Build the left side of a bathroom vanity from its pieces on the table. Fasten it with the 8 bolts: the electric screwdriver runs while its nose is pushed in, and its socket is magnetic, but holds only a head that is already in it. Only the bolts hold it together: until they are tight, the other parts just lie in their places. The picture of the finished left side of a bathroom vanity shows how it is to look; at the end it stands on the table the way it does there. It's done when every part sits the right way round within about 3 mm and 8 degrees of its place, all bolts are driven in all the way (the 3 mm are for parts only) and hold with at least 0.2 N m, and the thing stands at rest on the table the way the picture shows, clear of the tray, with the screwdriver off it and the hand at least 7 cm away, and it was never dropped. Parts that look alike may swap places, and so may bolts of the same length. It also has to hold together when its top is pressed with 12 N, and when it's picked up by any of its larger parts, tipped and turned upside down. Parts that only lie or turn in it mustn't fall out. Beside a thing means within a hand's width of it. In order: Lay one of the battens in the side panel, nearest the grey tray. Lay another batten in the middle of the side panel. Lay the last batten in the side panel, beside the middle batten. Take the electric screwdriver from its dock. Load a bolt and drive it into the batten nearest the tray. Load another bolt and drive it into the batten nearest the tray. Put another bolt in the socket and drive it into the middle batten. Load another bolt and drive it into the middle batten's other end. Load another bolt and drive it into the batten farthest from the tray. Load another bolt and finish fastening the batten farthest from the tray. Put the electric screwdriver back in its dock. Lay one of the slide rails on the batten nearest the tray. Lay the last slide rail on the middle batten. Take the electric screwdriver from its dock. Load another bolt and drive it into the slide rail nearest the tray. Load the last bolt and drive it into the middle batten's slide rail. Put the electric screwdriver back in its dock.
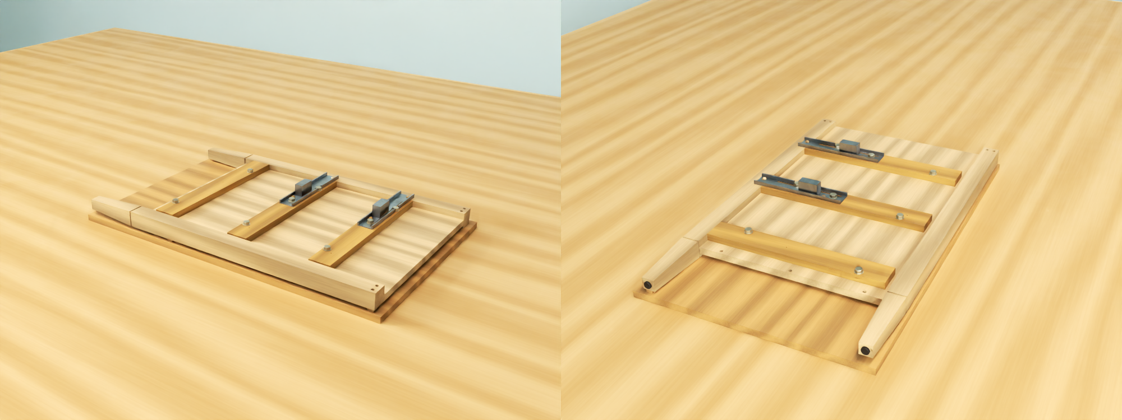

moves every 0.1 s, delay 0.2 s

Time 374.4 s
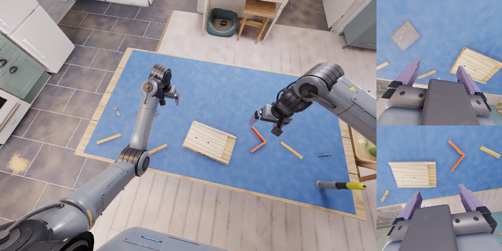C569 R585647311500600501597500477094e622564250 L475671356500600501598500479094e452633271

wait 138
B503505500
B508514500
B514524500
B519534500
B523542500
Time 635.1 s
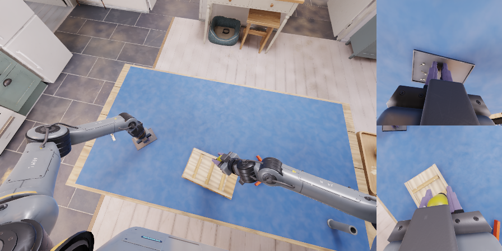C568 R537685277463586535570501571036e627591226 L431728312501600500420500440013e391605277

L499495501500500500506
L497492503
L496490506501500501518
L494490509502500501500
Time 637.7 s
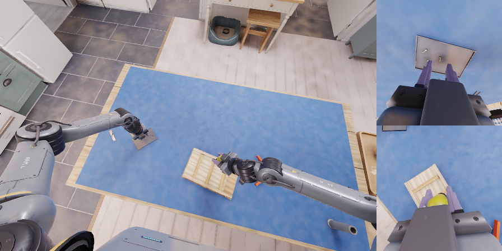C568 R537685277463586535570501571036e627591226 L427722317499600503420501440036e388601277

R501505500 L501510501500504500500
R501505500 L500509500500502500500
L500507500
L500505500
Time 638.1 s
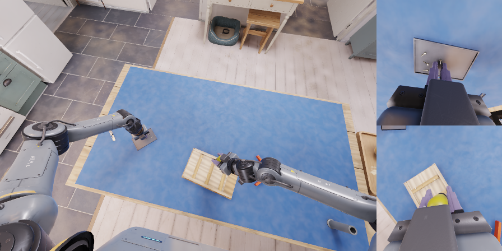C568 R537687277463586534570502571036e627592226 L427726317499600503417500445010e391603278

L499502500
L499502500500500500489
hold
hold
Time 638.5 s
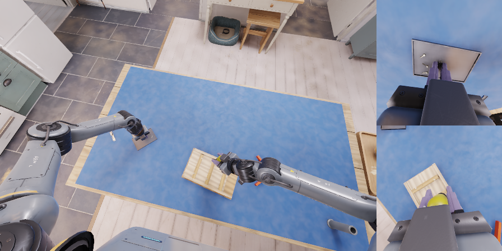C568 R537687277463586534570502571036e627592226 L427728317499600503416501445011e392604278

hold
hold
hold
hold
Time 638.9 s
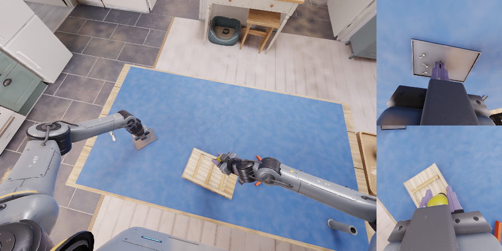C568 R537687277463586534570502571036e627592226 L427728317499600502416500445002e392604278

hold
hold
R501504500
hold
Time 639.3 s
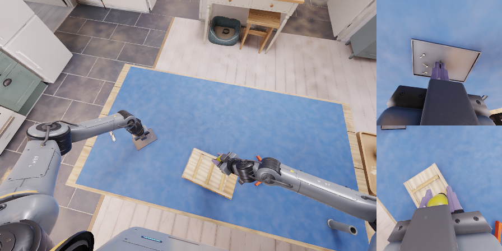C568 R537687277463586534570502571036e627592226 L427728317499600502416500445002e392604278

hold
hold
hold
R500503500
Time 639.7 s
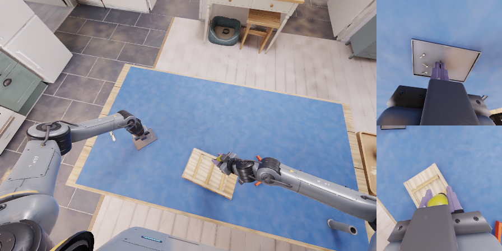C568 R537687277463586534570502571036e627592226 L427728317499600502416500445002e392604278

hold
hold
hold
hold
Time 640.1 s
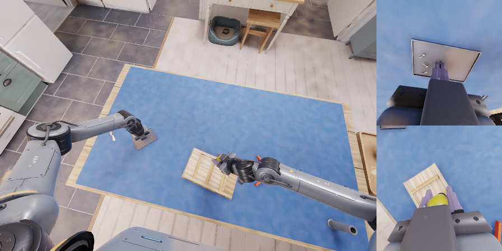C568 R537687277463587534570502571036e627592227 L427728317499600502416500445002e392604278

R501504499
hold
R501503500
hold
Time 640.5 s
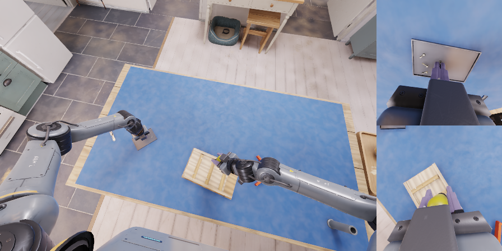C568 R537688277463586534570502571036e627592226 L427728317499600502416500445002e392604278

hold
hold
hold
R501503500
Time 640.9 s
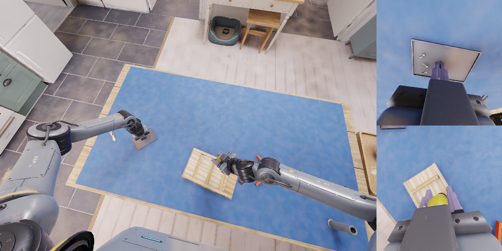C568 R537688277463586534570502571036e627592226 L427728317499600502416500445002e392604278

hold
hold
hold
R501503500
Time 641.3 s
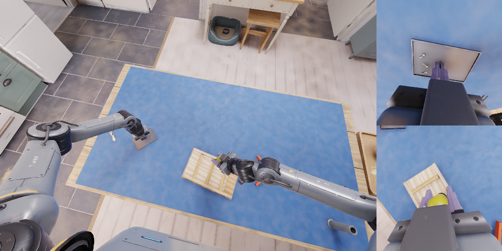C568 R537688277463586534570502572036e627592226 L427728317499600502416500445002e392604278

hold
hold
R501504500
hold
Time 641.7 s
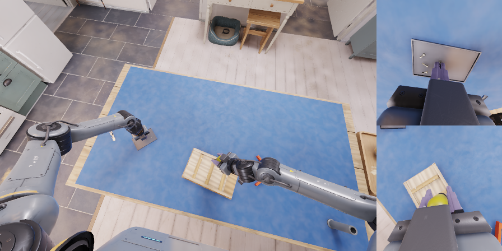C568 R537688277463586534569502572036e627592226 L427728317499600502416500445002e392604278

hold
hold
hold
hold
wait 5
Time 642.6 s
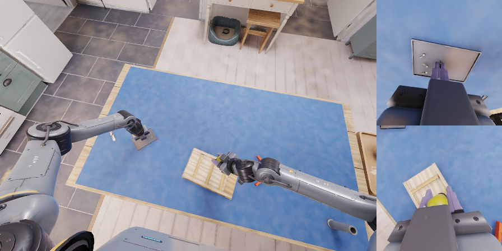C568 R537688277463586534570502571036e627593226 L427728317499600502416500445002e392604278

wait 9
L500497500
L500491499
L502483498501499500500
L506478496501497499500
L517482492501491497500
L528488487502485495500
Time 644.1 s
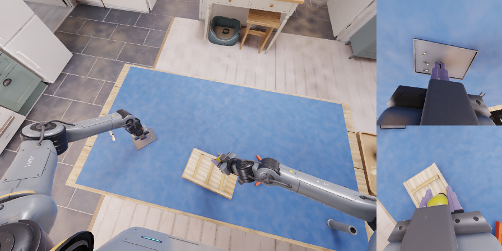C568 R537688277463586534570502571036e627593226 L428724317499600504417501445002e389602278

L537494481504482494500
L542497479504480493500
L543498479503478492500e503511495
L543498480503478492500
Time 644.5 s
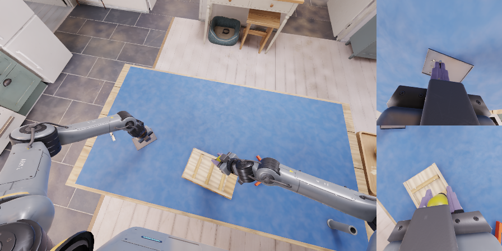C568 R537688277463586534570502572036e627593226 L439717311504600508430509430002e386601275

L544498480503479492500
L544499478503479491500
L543498478502478490500
L542497479501479490500
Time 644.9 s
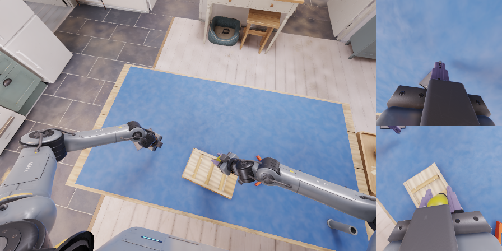C568 R537688277463586534570502571036e627593226 L458716302512598515458519411002e388607273

L543497479501479490500e512518492
L543497478501479489500
L543497478500480489500
L542497479500480489500
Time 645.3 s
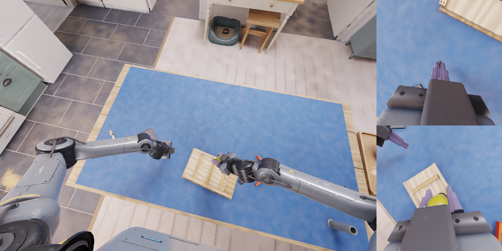C568 R537688277463586534570502571036e627593226 L477715293521595523493525403002e392616268

L543496480500480488500
L543496479499480488500e520519489
L543496479498481487500
L543497480498481487500
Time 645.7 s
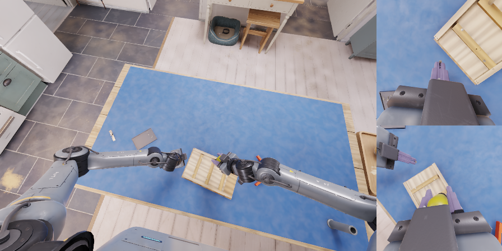C568 R537688277463586534570502571036e627593226 L496714284529591530528523407002e400625262

L542498480498481487500
L541499480498482487500e531515491
L535503482498485489500
L526509487499489491500
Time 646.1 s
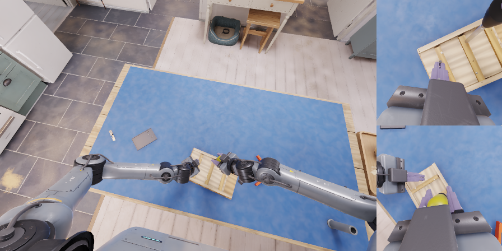C568 R537688277463586534570502571036e627593226 L515712275536586537558511419002e411633257

L514516492499494494500
L505520497
L500518500
L500513500500500500500
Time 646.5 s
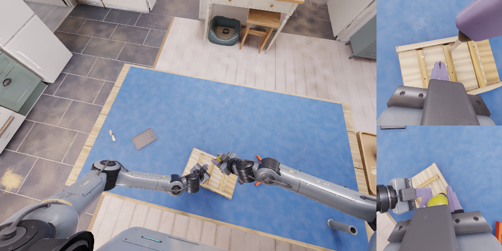C568 R537688277463586534570502571036e627592226 L527716269540581542572500430002e422638253

L499509499
L499505499
hold
hold
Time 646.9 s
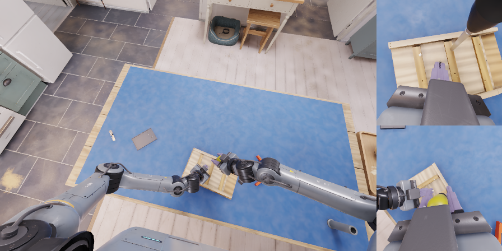C568 R537688277463586534570502571036e627592226 L527722269540581542572500431002e424639251

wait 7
R500502500
R500498500
R500493500e502495501
R501491499
R499485501 L499500500
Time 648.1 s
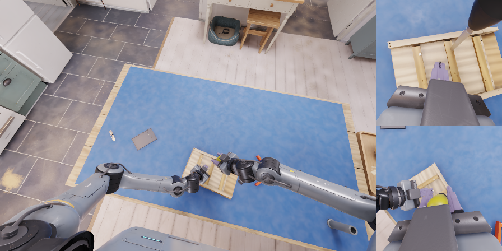C568 R537687277463586534570502571036e627592226 L527722269541581542572500431002e424639251

R496478502 L499496500
R490472505 L498489502502500499500
R482470508 L496482506505500495500e491493510
R474470511 L492480510509500491500
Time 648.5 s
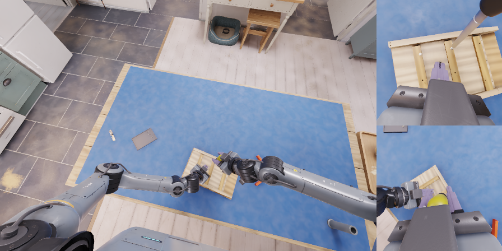C568 R536681277463586535570501571036e628589227 L527722269540581542572500431002e423639251

R470470514e483491534 L487480516514500486500
R469470514500500501500 L484480520519500481500
R467470513 L482479523522500479500
R468470512e474488536 L482480523522500479500
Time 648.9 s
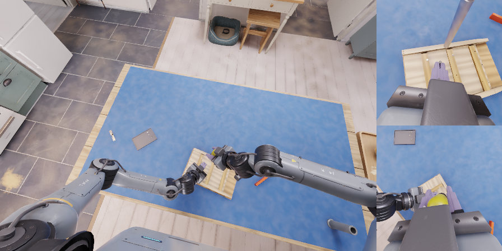C568 R526668282463586535570501571036e623586238 L523714273550569552572499431002e418636255

R469471512 L481479522522499479500
R473475511 L482478519520500480500
R481482507 L485478513516500484500
R489489504 L489480510512500489500e503502497
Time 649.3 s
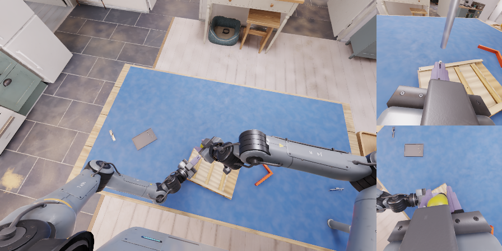C568 R512655287462586535570502571036e612581253 L515704283566531569572500431002e414637252

R495495502 L496485505506500494500
L499491503
L500496501
L500499500
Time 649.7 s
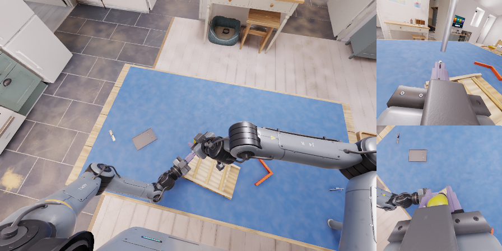C568 R506649289462586535570502571036e606578259 L510696287570506572572500430002e414638250

hold
hold
hold
hold
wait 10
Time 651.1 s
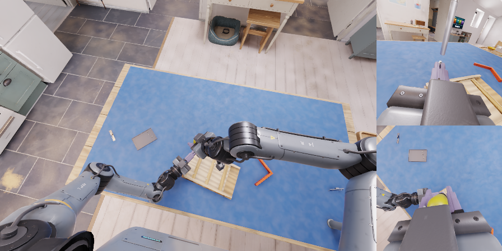C568 R506649289462586535570502571036e606579259 L510695287569506572572500430002e414637251

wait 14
L500498500
L500494501
L500491501
L500491501
L500492500
L500493499
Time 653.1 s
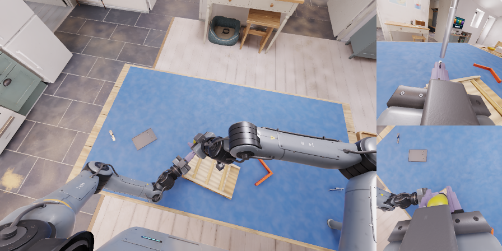C568 R506649289462586535570502571036e606579259 L510692287569506572572500430002e412637252

L500494499e496500497
L501494500
L501493501501500499500e495501497
L500493502
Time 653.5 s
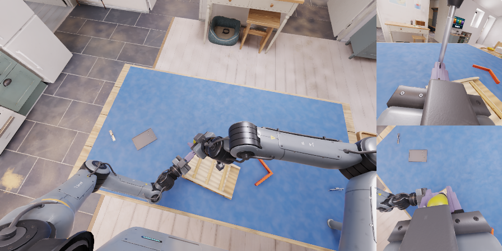C568 R506649289462586535570502571036e606578259 L510690287569507572572500430002e410636252

L499494500
L500495500
R501503500500500500500
hold
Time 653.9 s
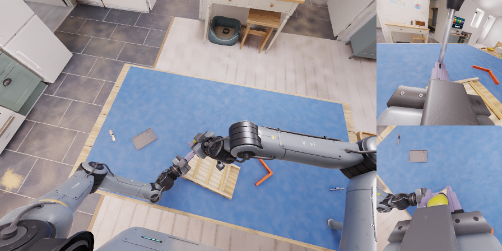C568 R506648289462586535570502571036e606578259 L510688287570507572572500430002e408635252

L500499500
L501502500
L501503500
L500502500
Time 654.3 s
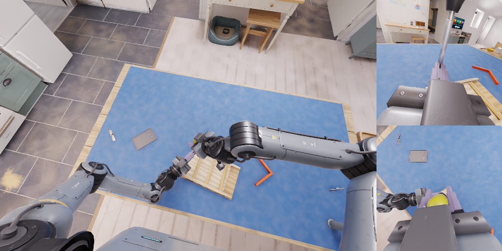C568 R506648289462586535570502572036e606578258 L510688287569506572572500430002e409635251

hold
hold
L500500500
hold
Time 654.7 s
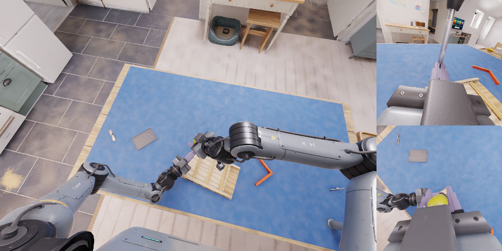C568 R506649289462586535570502571036e606578258 L510689287569506572572500430002e409636251

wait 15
L500499500500500500514
L500500500500500500512
hold
hold
hold
hold
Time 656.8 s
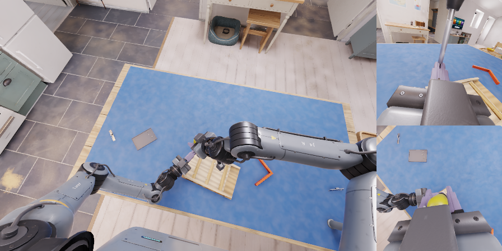C568 R506649289462586535570502571036e606578258 L510689287569506572572500430007e409636251

hold
L497500498
L493500493
L486501486
L479502479e483499485
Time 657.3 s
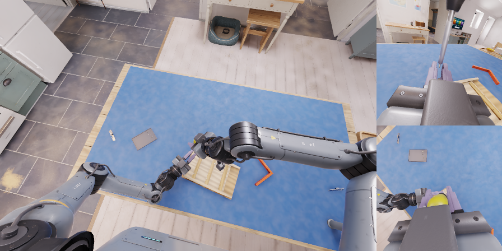C568 R506649289462586535570502571036e606578258 L510688287569506572572500430014e409636251

R502501497 L474500479501500503500e475496483
R506504493 L474498484501501508500e469490488
R513508486 L477494496502504515500
R520512478e521505479 L479491507503507522500
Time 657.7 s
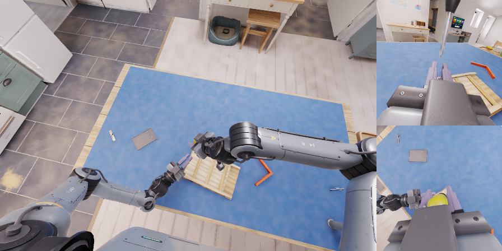C568 R506650289462586535570502571036e607579258 L501689279569507572572502430014e401635245

R524516473 L480488514504509526500
R526518470 L480488514504510527500
R527518469 L480488514504512527500
R527517469 L480488515504514526500
